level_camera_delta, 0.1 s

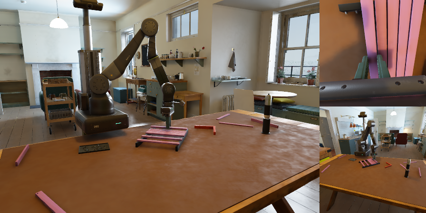R 48 364 1283, 0 100 0, -29 0 -96, 19. Base. Camera 415, 0 19 98, 100 1 0

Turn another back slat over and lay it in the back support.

R500506500500500500482 B500500500
